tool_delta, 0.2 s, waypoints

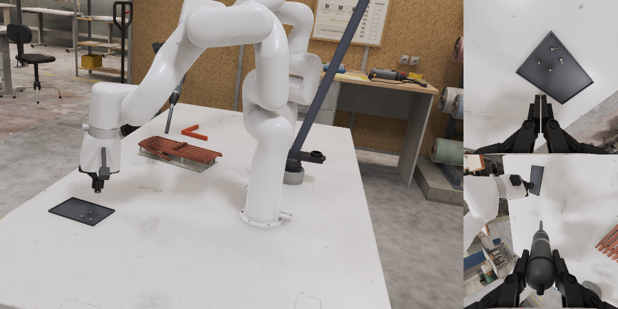R -144 239 1358, -7 76 -65, 8 65 76, 35. L -318 511 1061, -12 99 8, -92 -8 -38, 2. Camera 593, 4 35 94, 99 -10 0

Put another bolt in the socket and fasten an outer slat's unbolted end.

R500499499501500500485 L499494495500502519498
